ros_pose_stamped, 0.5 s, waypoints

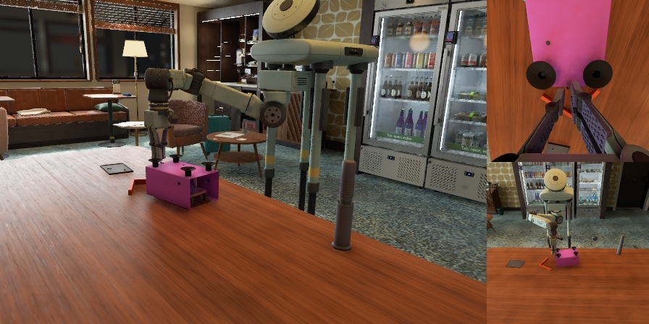R 762 29 133, 1 0 -100, 98 19 1, 10. Base. Camera 1324 1181 419, -61 -76 -24, -78 62 2
pose: {position: {x: 0.7616, y: 0.0286, z: 0.1326}, orientation: {x: 0.634, y: 0.773, z: 0.002, w: 0.003}}
gripper: {position: 0.0103}
base: {forward: 0.0000, left: 0.0000, turn_left: 0.000}

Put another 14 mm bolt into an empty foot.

pose: {position: {x: 0.7670, y: 0.0040, z: 0.1291}, orientation: {x: 0.609, y: 0.749, z: 0.166, w: -0.201}}
base: {forward: -0.0001, left: -0.0002, turn_left: 0.000}
